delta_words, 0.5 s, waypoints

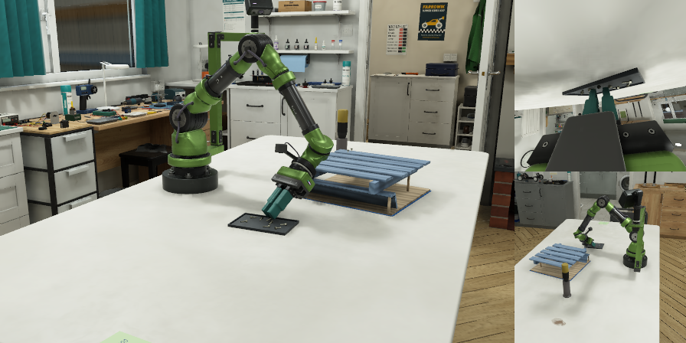R 33 403 1219, -59 64 -49, 64 0 -77, 11. Camera 430, 0 24 97, 100 0 0

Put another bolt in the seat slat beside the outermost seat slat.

R left 1 down 5 tipaway 0
